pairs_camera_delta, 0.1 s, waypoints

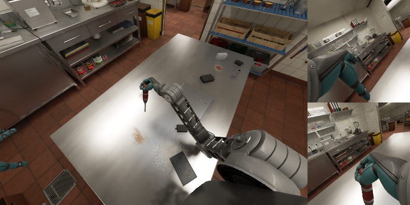R -72 -87 615, -80 27 53, 5 -86 51, 0, tips 19 43 120, 23 52 122, 2 55 121, -10 44 55. L -459 152 341, -21 7 98, 36 93 1, 96, tips 15 12 123, 21 -106 124, 4 -106 125, -13 -107 122. Base. Head -44 58. Camera 1476, 0 -53 -85

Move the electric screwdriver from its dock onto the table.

R: position x=-84 y=+39 z=-5 rotation rx=-1.0 ry=-2.1 rz=-5.2 thumb thumb_x=+2 thumb_y=+30 thumb_z=-17 index index_x=-3 index_y=-15 index_z=-6 middle middle_x=+3 middle_y=-14 middle_z=-7 ring ring_x=+0 ring_y=-1 ring_z=+2 | L: position x=+0 y=+0 z=+0 rotation rx=-0.5 ry=+0.1 rz=-0.2 | base forward=+0 left=+0 turn_left=+0.0 | head pan=-0.2 tilt=-0.2
